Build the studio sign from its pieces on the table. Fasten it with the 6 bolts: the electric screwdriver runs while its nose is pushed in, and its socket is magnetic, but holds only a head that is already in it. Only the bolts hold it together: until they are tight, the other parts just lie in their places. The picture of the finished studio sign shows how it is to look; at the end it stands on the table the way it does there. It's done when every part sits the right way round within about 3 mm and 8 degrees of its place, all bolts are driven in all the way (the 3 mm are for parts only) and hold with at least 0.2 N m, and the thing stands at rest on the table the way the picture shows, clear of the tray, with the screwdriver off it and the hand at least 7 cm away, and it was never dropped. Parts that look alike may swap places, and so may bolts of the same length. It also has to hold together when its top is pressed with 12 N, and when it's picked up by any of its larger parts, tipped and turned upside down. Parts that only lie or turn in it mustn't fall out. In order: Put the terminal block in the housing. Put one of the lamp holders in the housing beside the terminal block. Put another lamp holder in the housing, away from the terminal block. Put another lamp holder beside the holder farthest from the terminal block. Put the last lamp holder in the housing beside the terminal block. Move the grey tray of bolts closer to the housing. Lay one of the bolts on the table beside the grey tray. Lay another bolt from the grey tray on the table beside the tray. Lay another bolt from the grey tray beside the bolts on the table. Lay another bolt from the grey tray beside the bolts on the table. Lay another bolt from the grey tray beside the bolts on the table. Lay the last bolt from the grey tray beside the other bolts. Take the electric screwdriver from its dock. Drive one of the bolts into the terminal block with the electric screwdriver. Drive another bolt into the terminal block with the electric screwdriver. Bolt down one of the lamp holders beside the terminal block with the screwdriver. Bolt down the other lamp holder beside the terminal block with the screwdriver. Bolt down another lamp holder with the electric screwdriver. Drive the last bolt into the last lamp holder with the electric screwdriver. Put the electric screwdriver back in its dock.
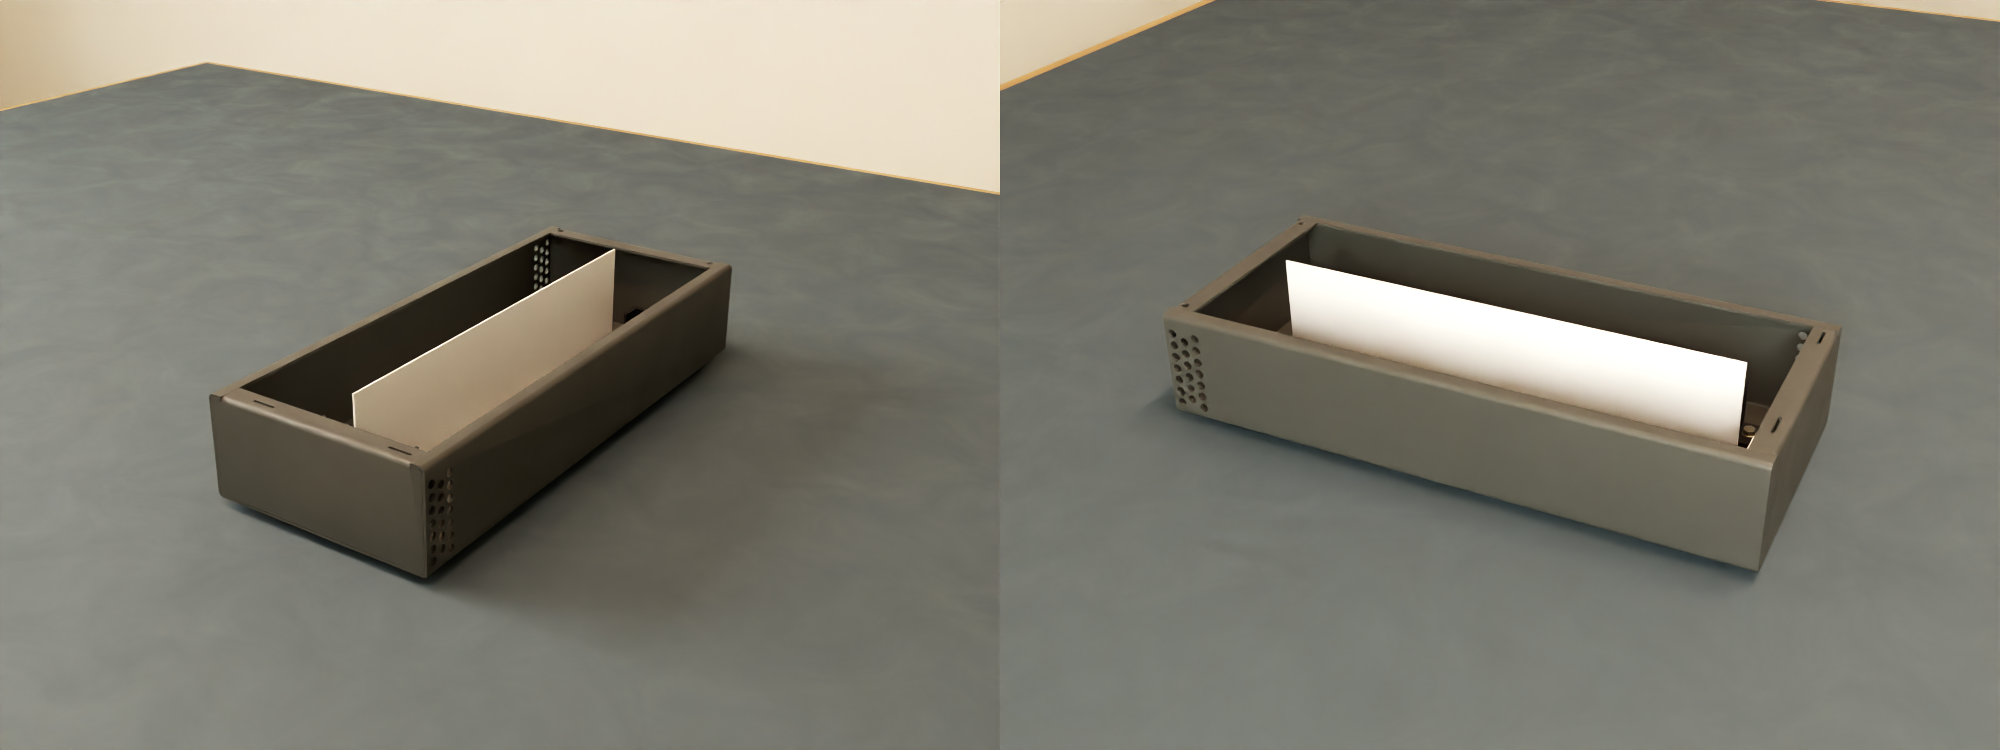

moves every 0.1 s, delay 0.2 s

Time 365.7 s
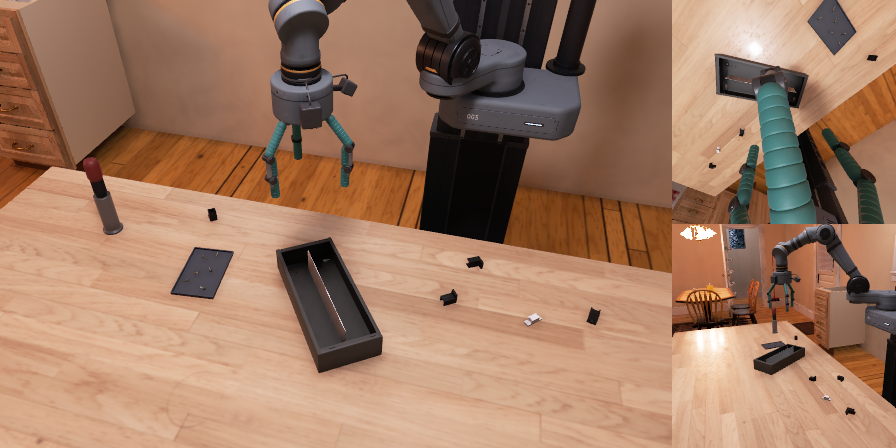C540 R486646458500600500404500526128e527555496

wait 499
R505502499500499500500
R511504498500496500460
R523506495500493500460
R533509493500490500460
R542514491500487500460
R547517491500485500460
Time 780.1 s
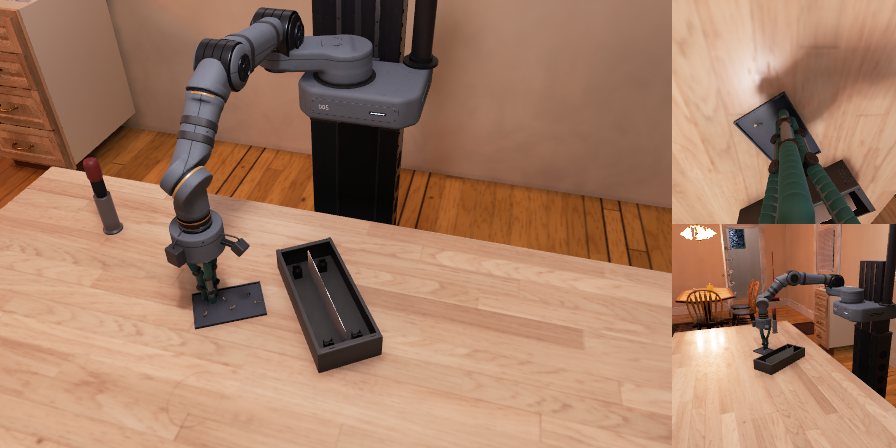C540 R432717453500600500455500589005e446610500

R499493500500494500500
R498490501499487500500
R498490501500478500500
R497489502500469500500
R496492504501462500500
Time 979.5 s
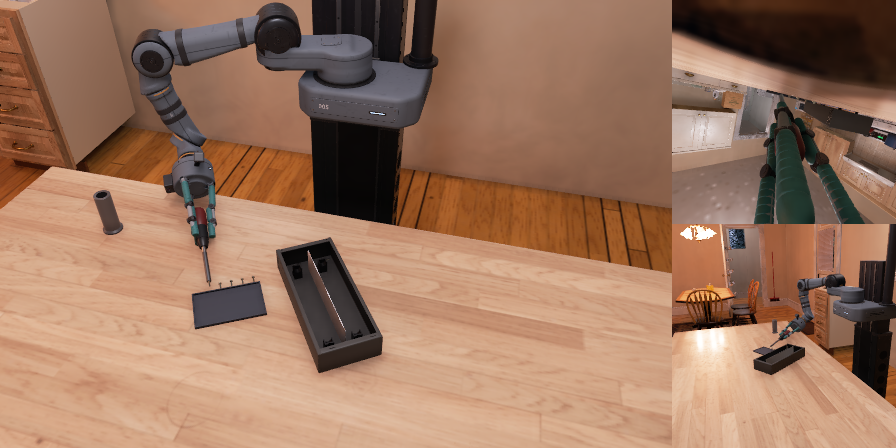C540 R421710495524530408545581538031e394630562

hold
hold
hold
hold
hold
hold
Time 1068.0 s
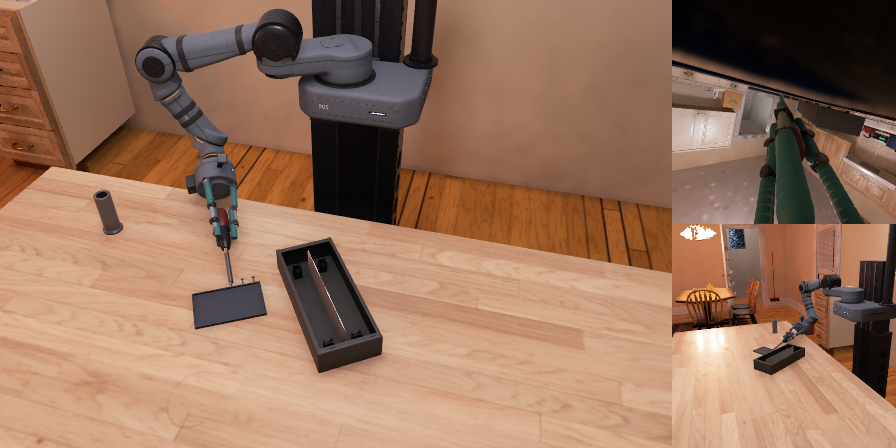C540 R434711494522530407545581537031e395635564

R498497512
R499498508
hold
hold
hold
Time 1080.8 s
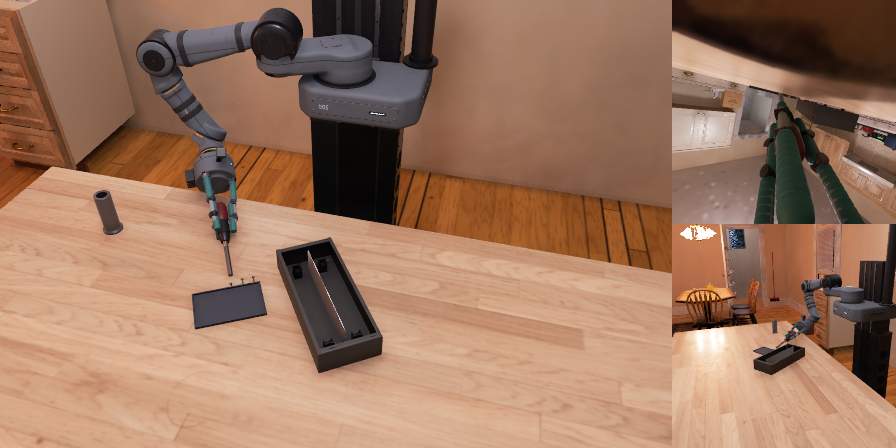C540 R433710499523530407545581537031e395633570

R489494502500492500500
R486495500499490501500
R486498498499490501500
R490501496499492501500
R494504495500495501500
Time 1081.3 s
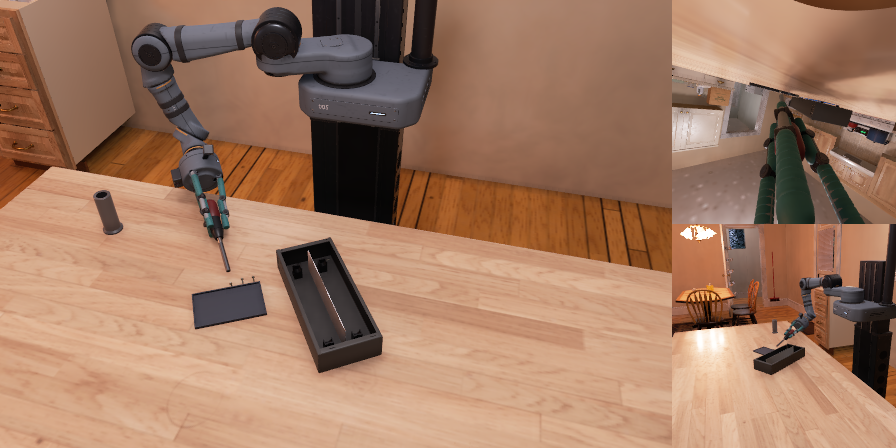C540 R427708499536530411539582543031e394628565

R499505496
R501504498
hold
hold
hold
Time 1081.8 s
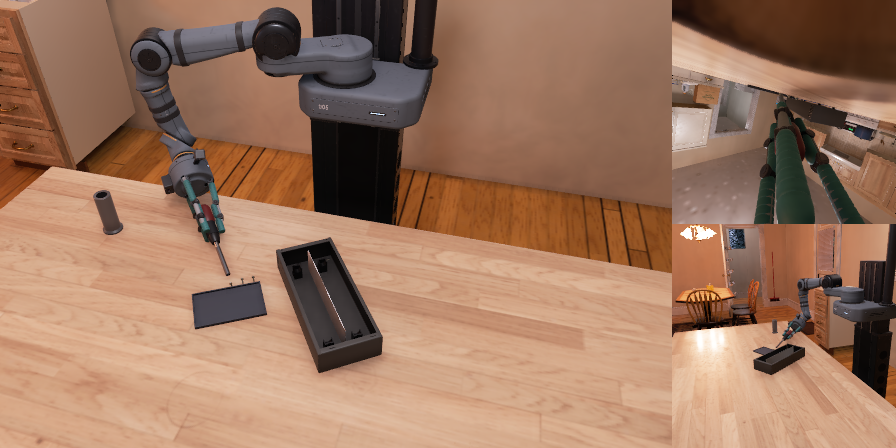C540 R426710498539530413536582544031e394629562

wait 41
R500500499
R501500497
R502501495
R503501493
R503501492
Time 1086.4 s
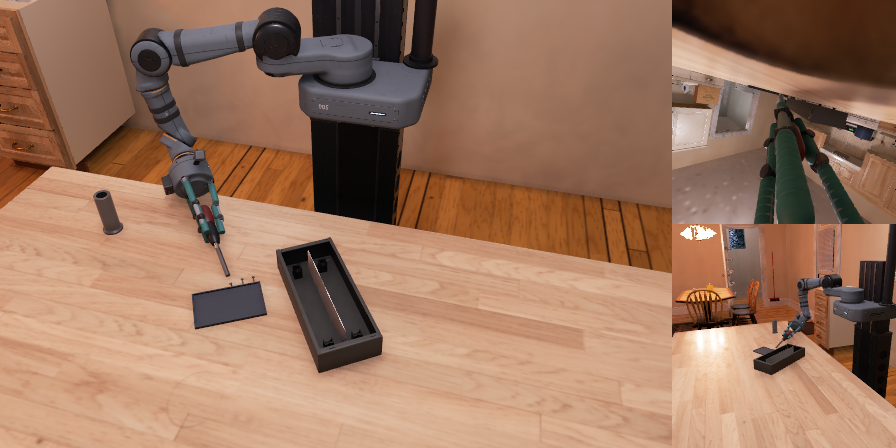C540 R426711497539530413536582544031e394630561

R503501492
R503500494
R502500496
R502500497
R502500498
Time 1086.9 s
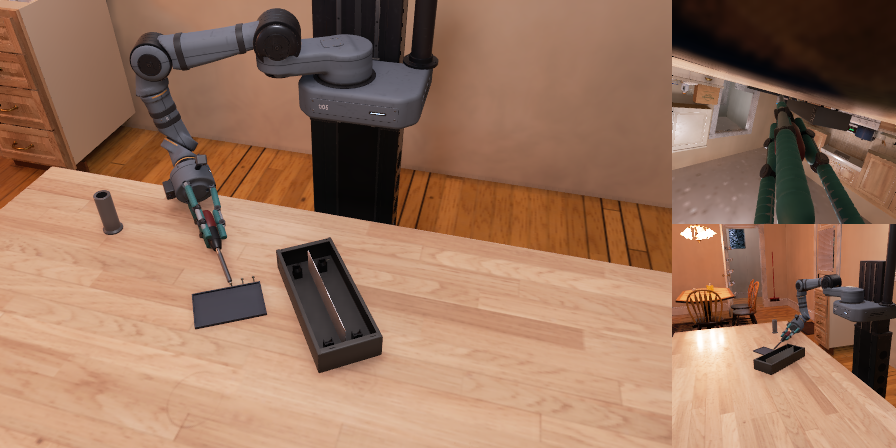C540 R428711493539530413536582544031e394630557

R502501498
R501501498
R501501497
hold
hold
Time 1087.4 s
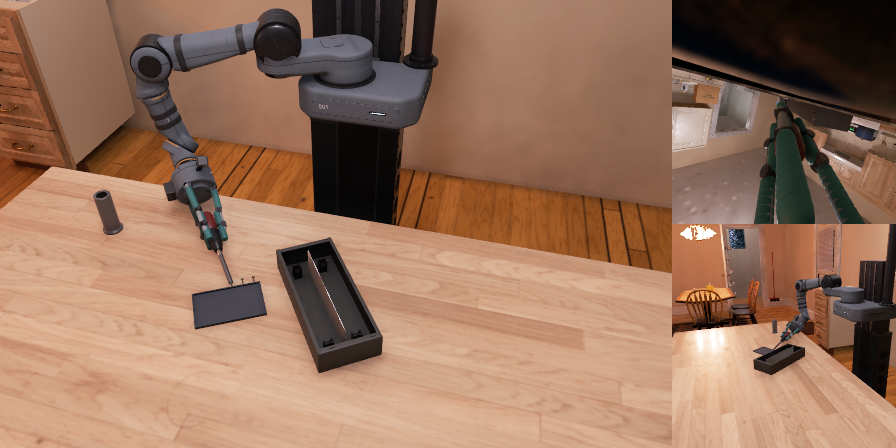C540 R428711492539529413536582544031e395631556

hold
R501500499
R500499500
R498498503
R496496508
R495496512
R495497511
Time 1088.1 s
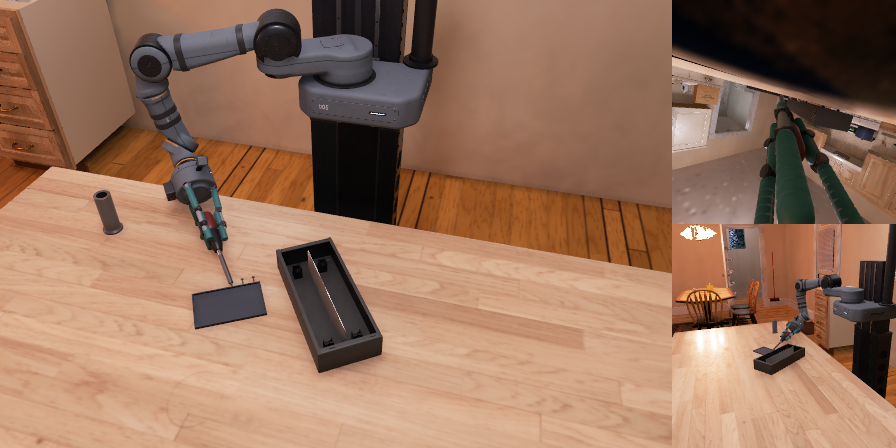C540 R428711493539530413536582545031e394630557

R496498508
R497499504
hold
hold
hold
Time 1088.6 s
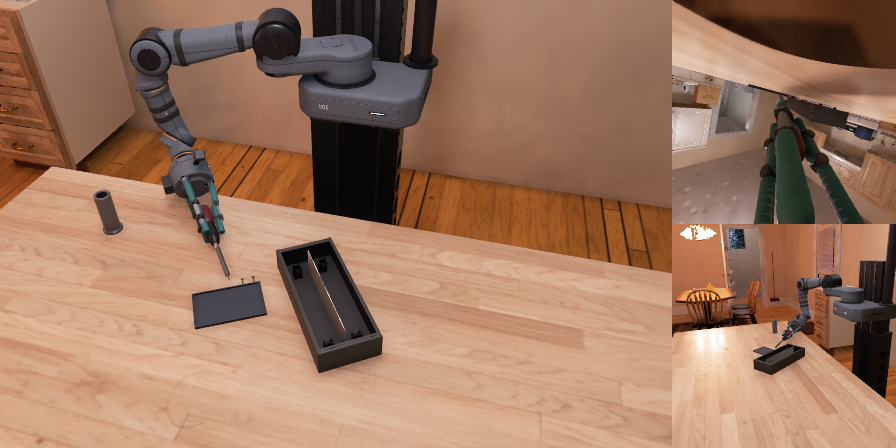C540 R426710497539530413536582545031e394629561

hold
hold
hold
hold
hold
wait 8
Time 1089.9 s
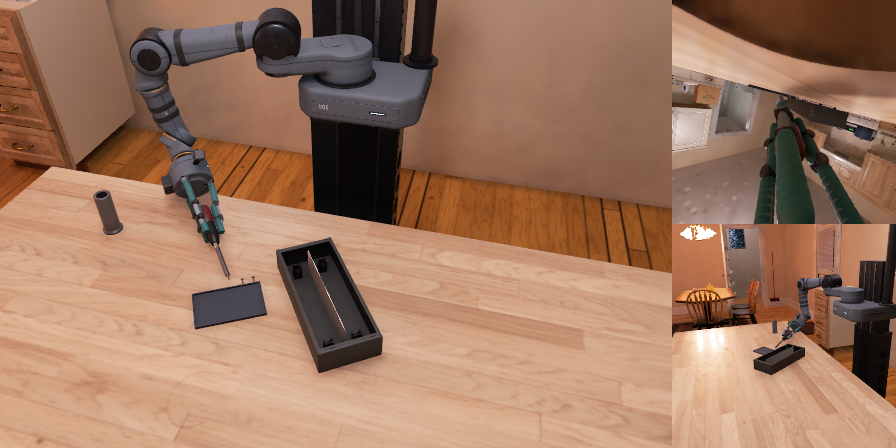C540 R426710497539530413536582544031e394629561

hold
hold
hold
hold
hold
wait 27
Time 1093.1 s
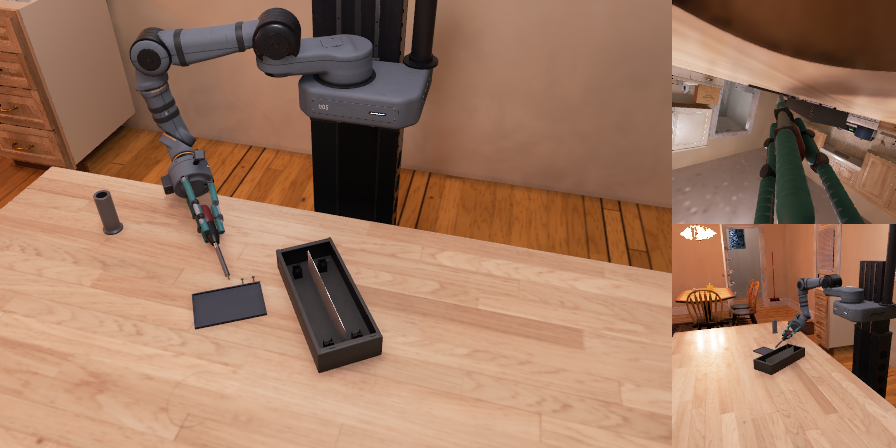C540 R426710497539530413536582544031e394629561

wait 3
R500498500
R501496500
R503491498500499501500
R507484493502497503500
R511477487504494506500
R519471479506491509500
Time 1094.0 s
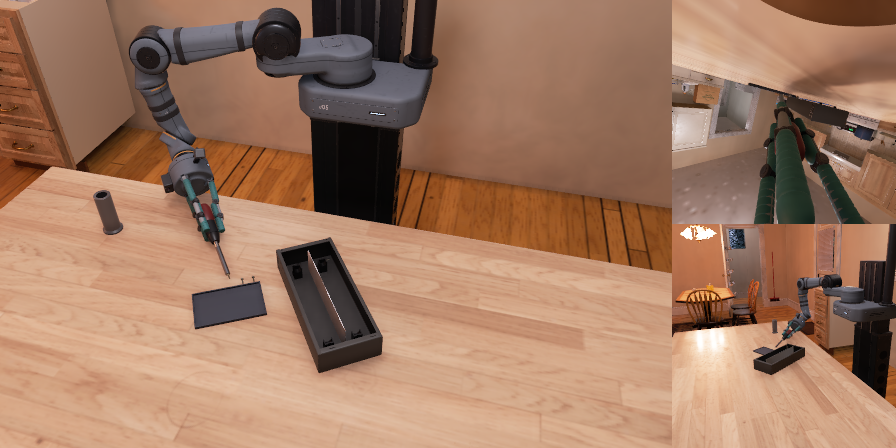C540 R427707496539531413535582545031e394624559

R524467473507488511500
R527467469508485512500
R526469467507484513500
R528473465506483514500
R530475464506483514500
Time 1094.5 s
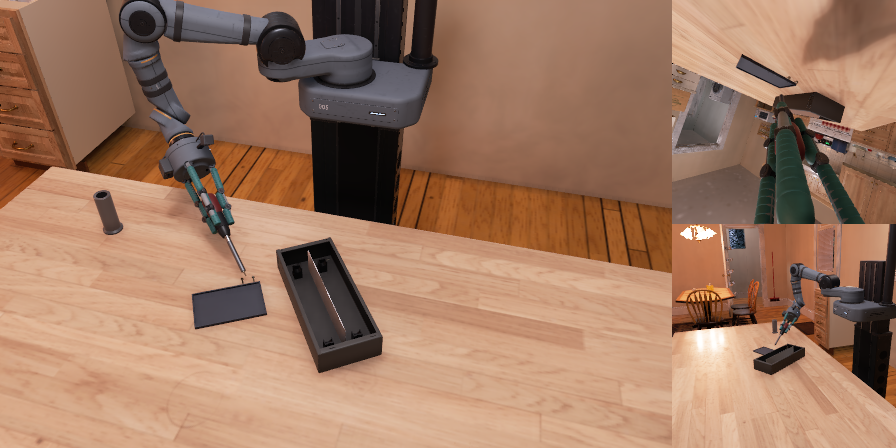C540 R438692483547551428507579561031e406592534

R531476463505483514500
R531476464505483515500
R532476466504483515500
R533477467504483515500
R534479466504484515500
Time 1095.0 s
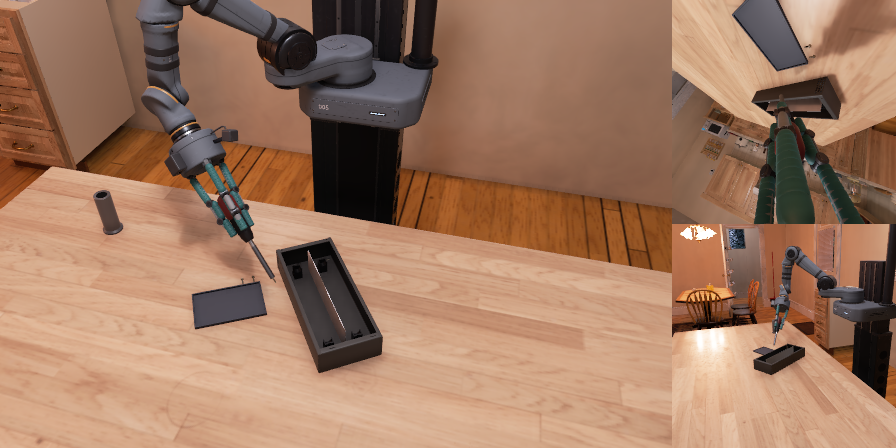C540 R454679464549572451466567566031e437569512

R536481465504484515500
R540483465504485515500
R542485467504486516500
R543486469504486516500
R544487470504486515500
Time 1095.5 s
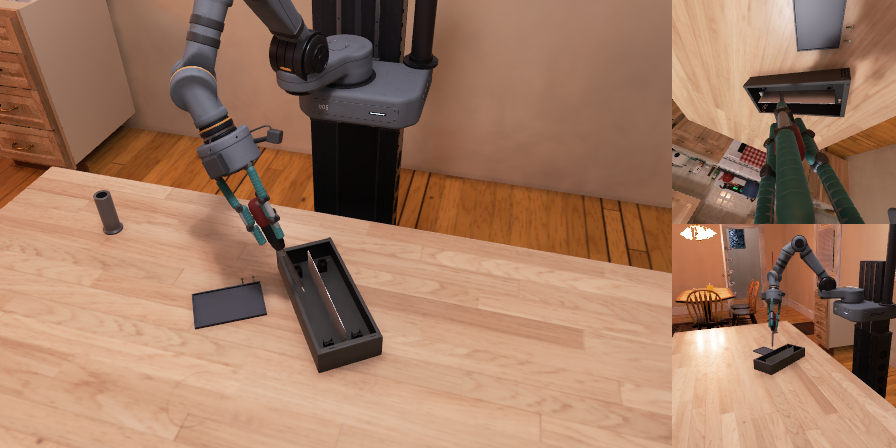C540 R473669446537588472430547555031e467560502

R544490470505487515500
R544494470506488515500
R542497470506488515500
R538500471506489513500
R531507476505492510500
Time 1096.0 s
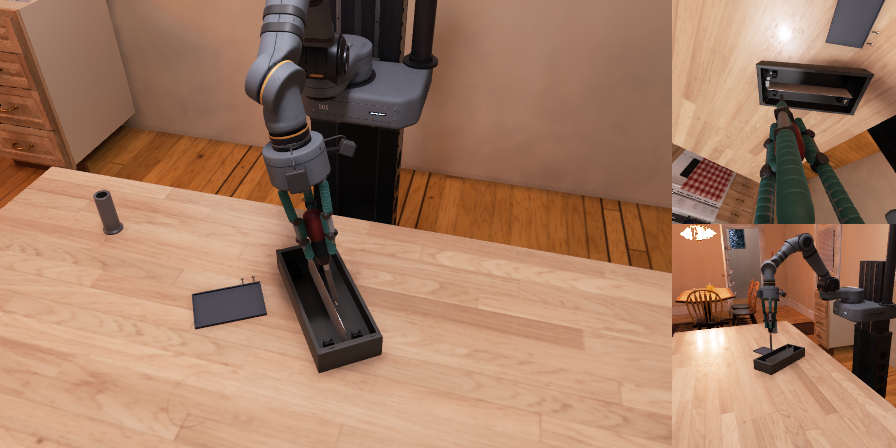C540 R497663430515598489409518538031e492564488

R524515482504494508500
R514522489502496505500
R507525494
R501523499
R499519502
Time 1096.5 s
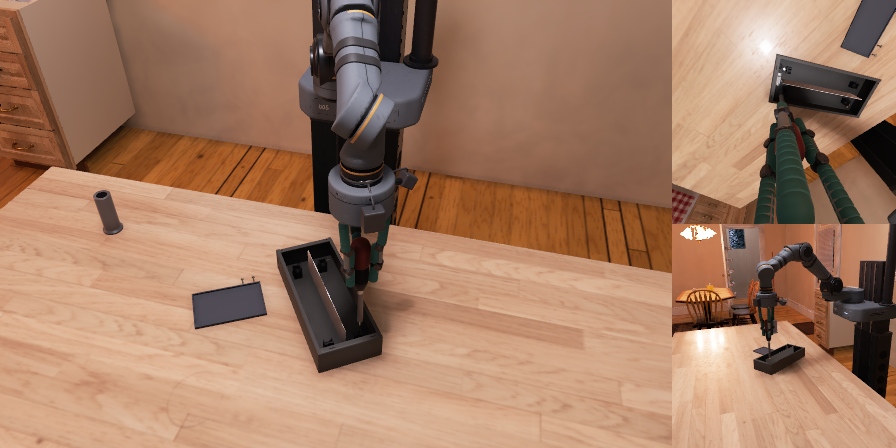C540 R510671419500600499404500527032e505576475

R499512501500500500500
R500507501
hold
hold
hold
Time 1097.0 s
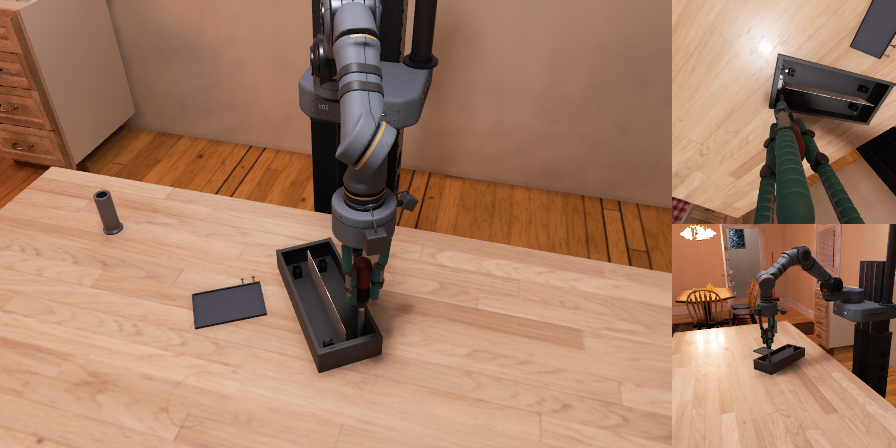C540 R510679420500600499404500527032e505578473

hold
hold
hold
R500499500
hold
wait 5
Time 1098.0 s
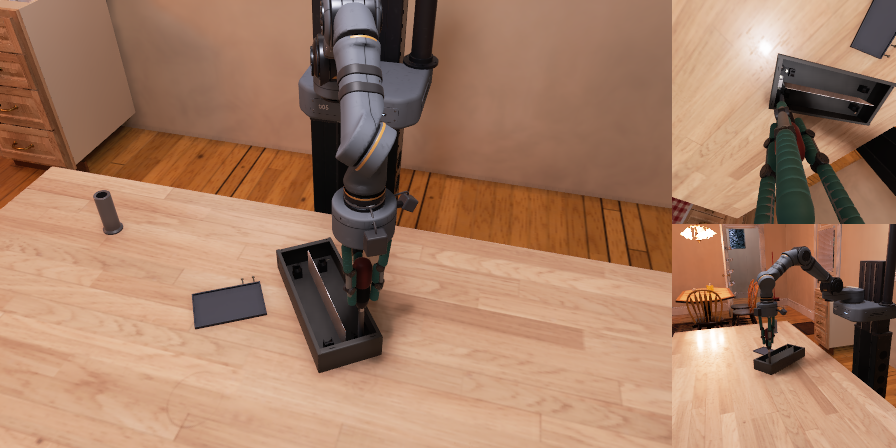C540 R510679420500600499404501527032e505578473

hold
hold
hold
hold
hold
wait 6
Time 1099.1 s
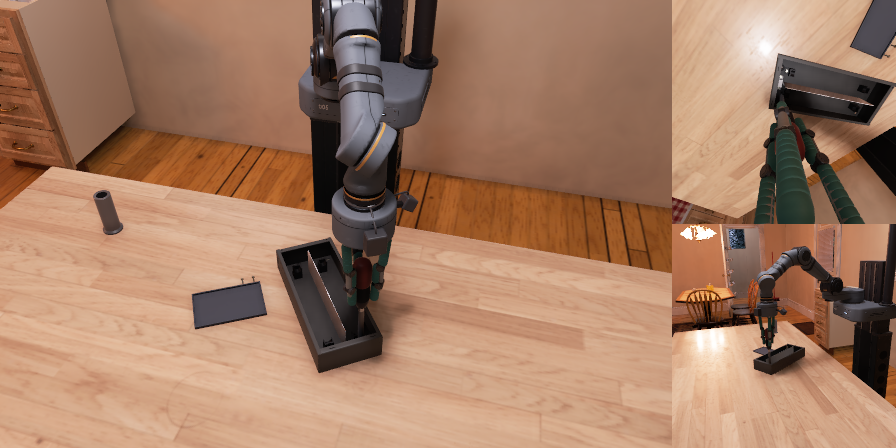C540 R510679420500600499404501527032e505578473

hold
hold
hold
hold
hold
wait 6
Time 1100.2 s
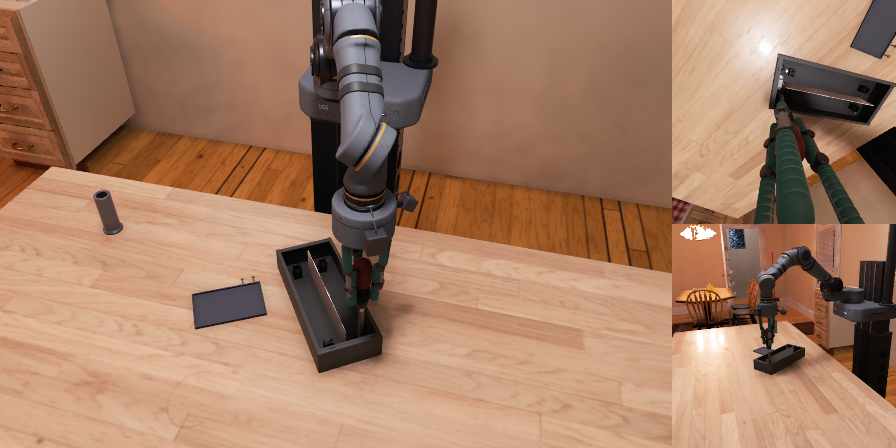C540 R510679420500600499404501527032e505578473

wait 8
R500500501
R500502501
R499504501
R499505502
R499505502
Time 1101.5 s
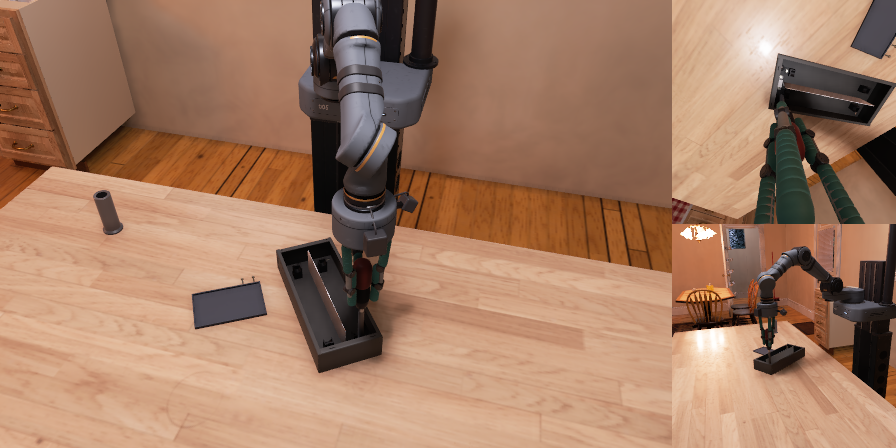C540 R510680420500600498404501527031e505578473

R499505502
R499505502
R500504501
R501504500
R500504500
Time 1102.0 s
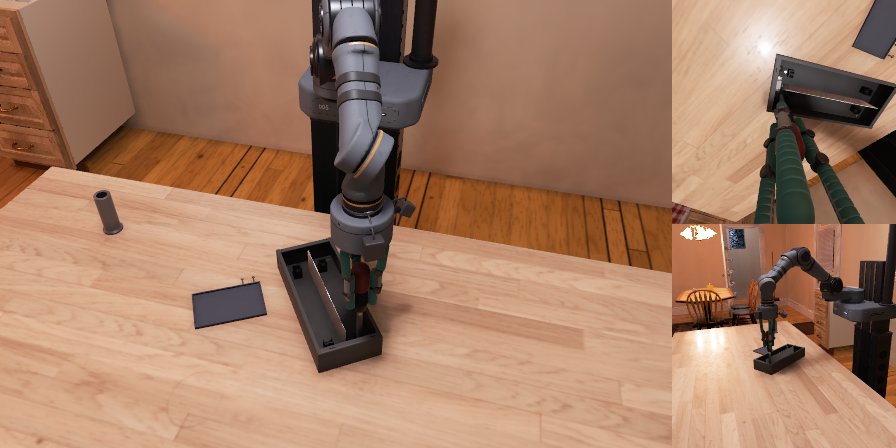C540 R510683420500600498404501527031e505579473

R500503500
R500499500
hold
hold
hold
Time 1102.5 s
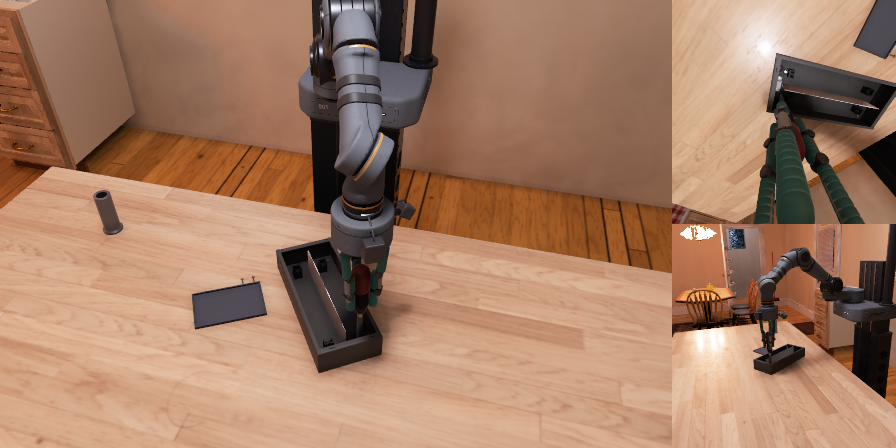C540 R510684420500600498404501527031e505580472

hold
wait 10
R499500500
hold
R498500499
R498499499
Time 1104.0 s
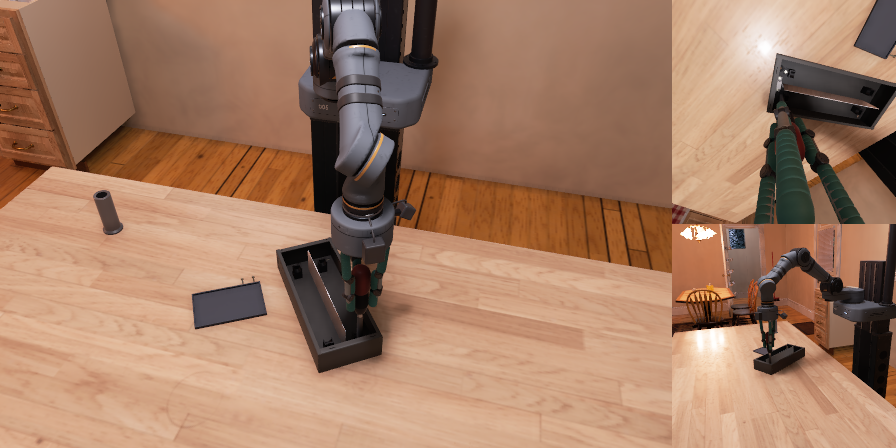C540 R510684420500600498404501527031e505580472

hold
hold
hold
hold
R501499501
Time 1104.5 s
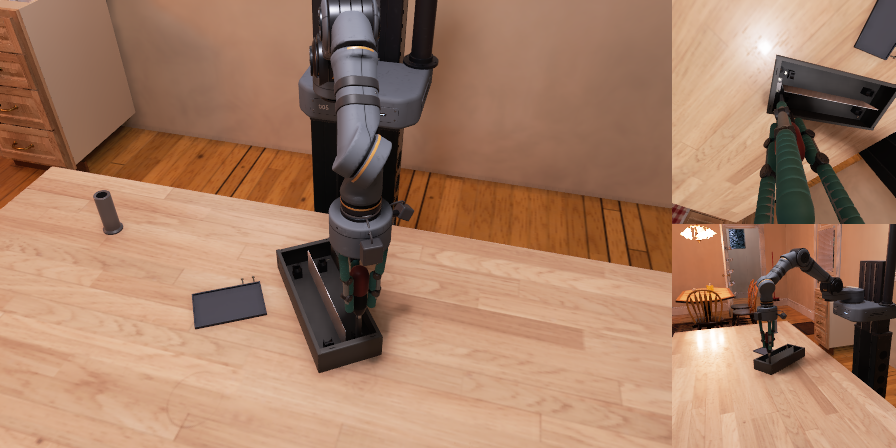C540 R509684420501600499404501527031e505580472

hold
hold
R501499500
hold
hold
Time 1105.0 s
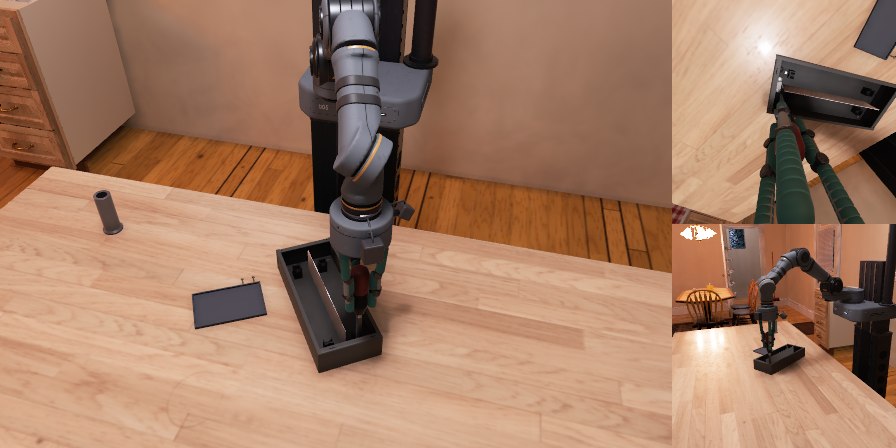C540 R509684420500600498404501527031e505580472

hold
hold
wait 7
R500500501
R500501501
R500502500
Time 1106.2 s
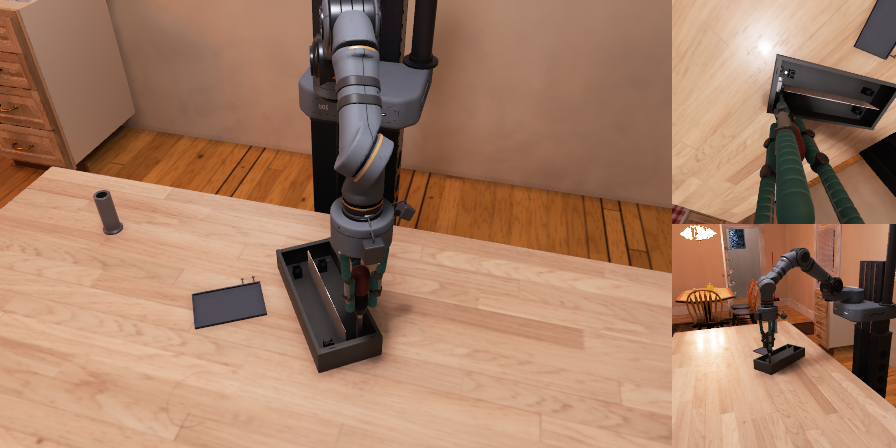C540 R510684420500600499404501527031e505580472

R500503500
R500503499
R500503500
R500499500
hold
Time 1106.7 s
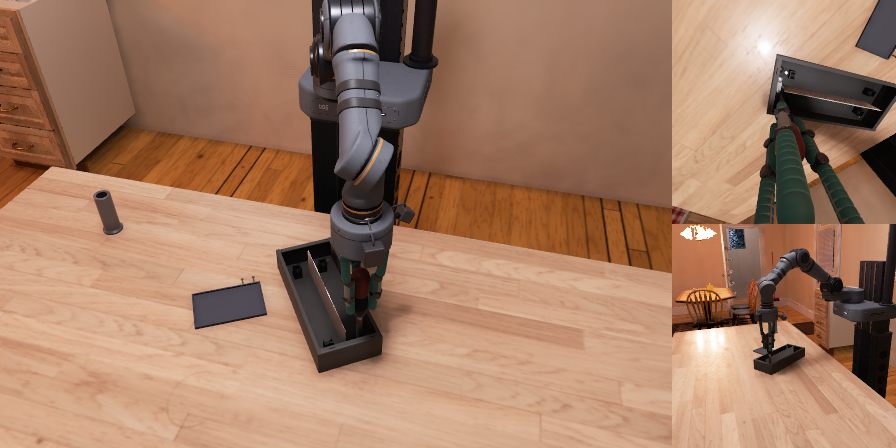C540 R510685420500600499404501527031e505581472

hold
hold
hold
hold
hold
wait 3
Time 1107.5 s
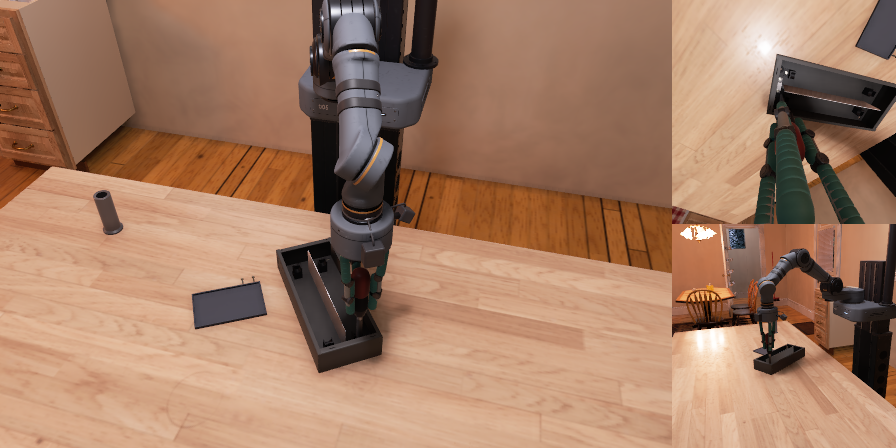C540 R510685420500600499404501527031e505581472

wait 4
R500500500
R500502500
R500505500
R500506500
hold
hold
R500505500
hold
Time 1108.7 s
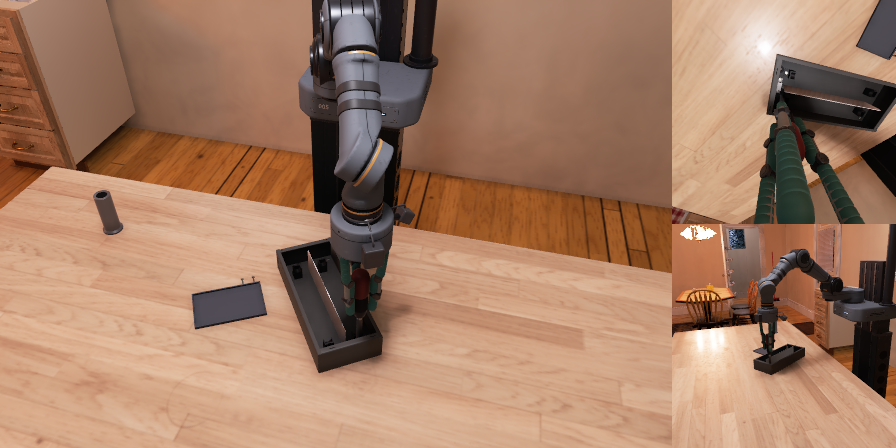C540 R510686420500600498404501527031e505581471

hold
R500505500
hold
hold
R500505500
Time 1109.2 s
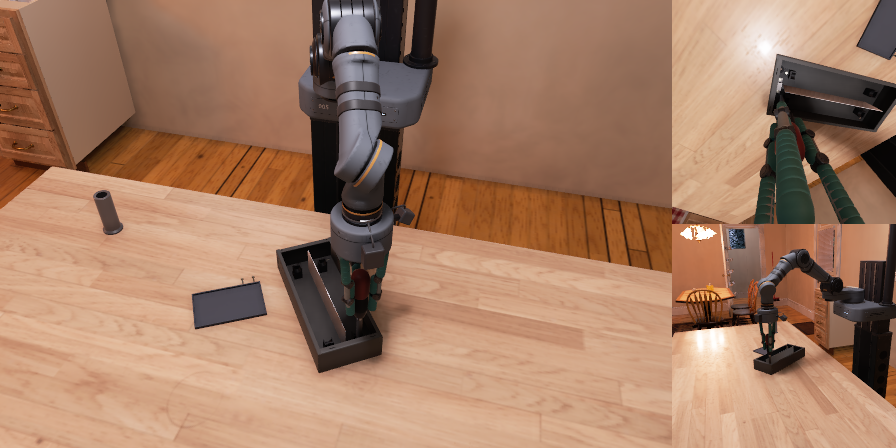C540 R510686420500600498404501527031e505581471

hold
R500505500
R500506500
hold
hold
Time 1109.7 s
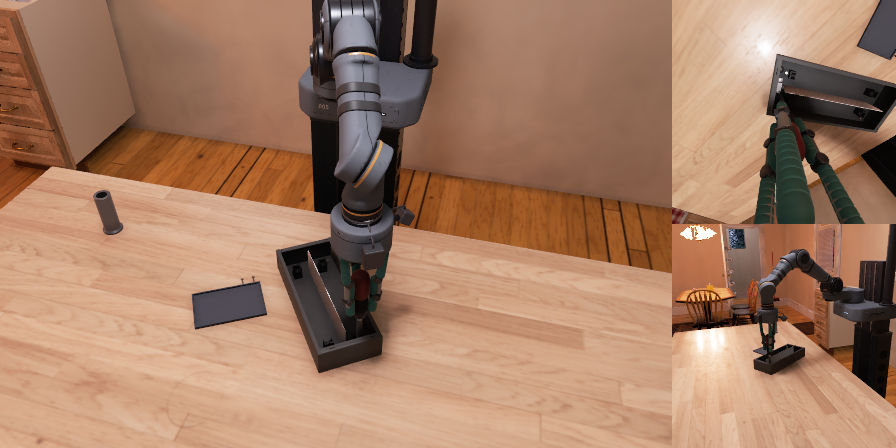C540 R510687420500600498404501527031e505582471

hold
hold
hold
R500505500
R500506500
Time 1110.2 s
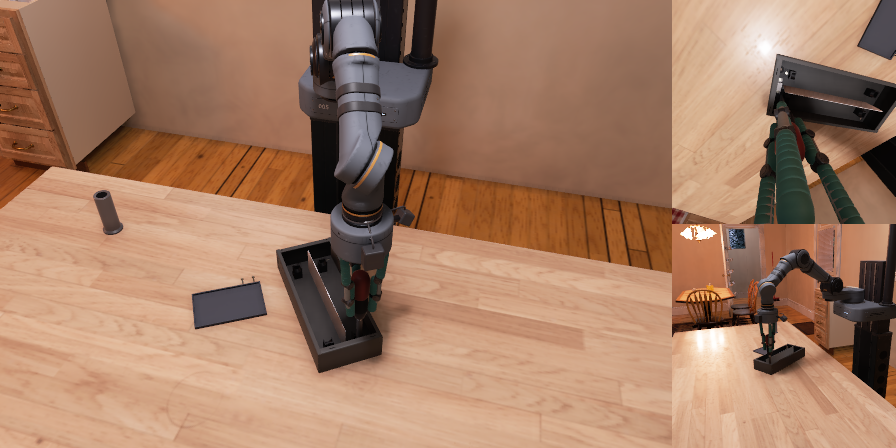C540 R510687420500600498404501527031e505582471

hold
hold
hold
hold
hold
